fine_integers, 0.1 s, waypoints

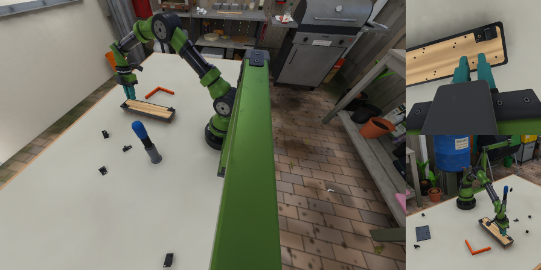R 520 -92 90, 4 22 -98, 98 -19 0, 17. Camera -3 427 540, 14 -60 -78, -97 -23 0
52026,-9172,8999,-23088,-18957,-2564,1666

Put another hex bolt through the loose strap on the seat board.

45371,-14941,9478,-24560,-17220,-2025,1764
